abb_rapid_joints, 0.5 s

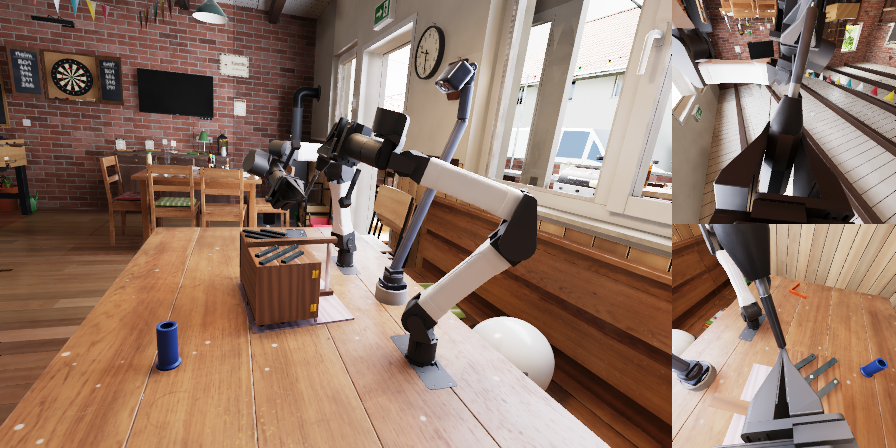R joints 28 11 78 70 29 100, 301 22 324, -25 86 -45, 90 38 22, 0. L joints 37 -38 112 5 59 -9, 255 52 438, 37 -92 16, 88 40 26, 34. Camera 474 923 483, -28 -93 -24, -96 27 7
T_ROB_R: MoveAbsJ [28.2,10.8,77.6,69.6,28.9,100.4], vmax, fine, tool0;
T_ROB_R: g_MoveTo 0.0;
T_ROB_L: MoveAbsJ [37.0,-38.1,112.1,4.9,59.2,-9.5], vmax, fine, tool0;
T_ROB_L: g_MoveTo 34.2;

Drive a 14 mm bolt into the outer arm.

T_ROB_R: MoveAbsJ [28.3,10.8,77.6,69.5,29.5,100.6], vmax, fine, tool0;
T_ROB_L: MoveAbsJ [37.0,-38.0,112.1,5.2,59.2,-9.8], vmax, fine, tool0;
T_ROB_L: g_MoveTo 22.7;
